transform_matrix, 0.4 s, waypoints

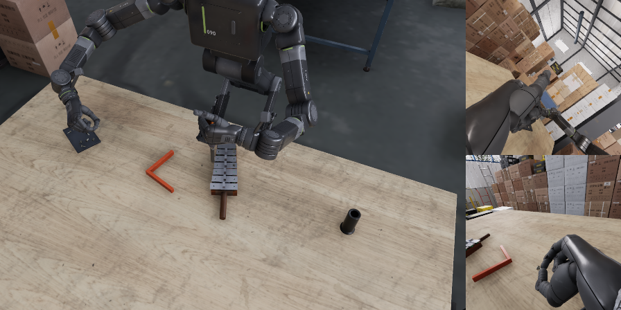R 521 -289 116, -10 74 -66, 93 31 21, 0, tips 18 39 106, 19 52 108, 7 44 64, -10 42 57, -22 41 52. L 481 118 329, -48 -87 9, -87 47 -11, 0, tips 65 -95 79, 21 -37 71, 5 -33 66, -11 -32 65, -30 -50 75. Base. Camera 1167 517 1083, -58 -25 -77, -40 91 1
right matrix: -0.359 0.929 -0.096 0.521 0.596 0.307 0.742 -0.289 0.718 0.209 -0.663 0.116; gripper: 0.000; thumb: 0.018 0.039 0.106; index: 0.019 0.052 0.108; middle: 0.007 0.044 0.064; ring: -0.010 0.042 0.057; little: -0.022 0.041 0.052
left matrix: -0.051 -0.873 -0.485 0.481 0.135 0.475 -0.870 0.118 0.990 -0.110 0.093 0.329; gripper: 0.000; thumb: 0.065 -0.095 0.079; index: 0.021 -0.037 0.071; middle: 0.005 -0.033 0.066; ring: -0.011 -0.032 0.065; little: -0.030 -0.050 0.075
base: 0.000 0.000 0.000

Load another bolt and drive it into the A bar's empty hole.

right matrix: -0.248 0.968 -0.021 0.506 0.397 0.122 0.910 -0.204 0.884 0.217 -0.414 0.146; thumb: 0.019 0.042 0.105; index: 0.020 0.050 0.106; ring: -0.010 0.042 0.058; little: -0.021 0.041 0.053
left matrix: -0.057 -0.868 -0.493 0.518 0.131 0.483 -0.866 0.115 0.990 -0.113 0.086 0.336; thumb: 0.063 -0.096 0.079; index: 0.021 -0.038 0.068; middle: 0.005 -0.035 0.063; ring: -0.011 -0.033 0.062; little: -0.030 -0.050 0.074
